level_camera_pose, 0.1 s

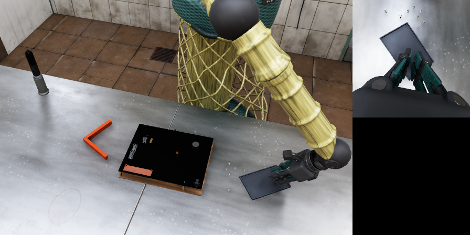R 338 953 630, -43 87 25, 50 0 87, 11. Base. Camera 1762, 0 73 69, 100 0 0
R584738408457587525550500587011 B500500500

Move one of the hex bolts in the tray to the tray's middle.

R584739408457587525550500587011
